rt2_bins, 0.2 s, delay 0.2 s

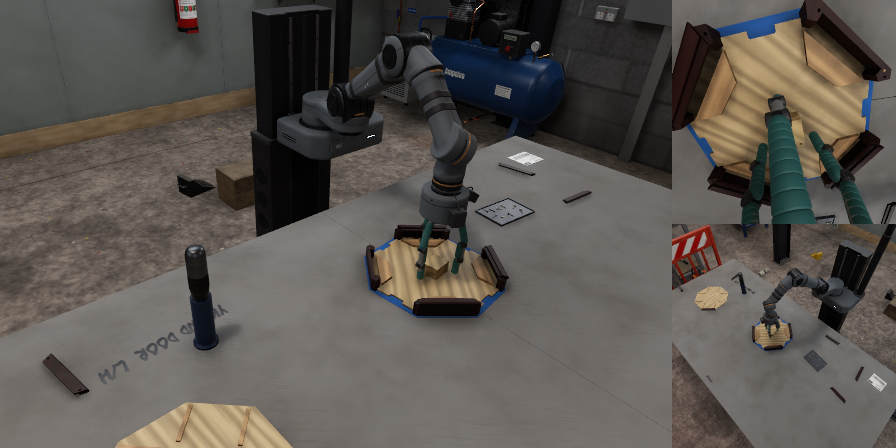R 624 -135 27, 0 0 -100, -81 -59 0, 85. Base. Camera 1186 -954 715, -63 57 -52, 65 76 4

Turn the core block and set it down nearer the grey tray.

0 128 128 128 128 128 128 155 128 128 128
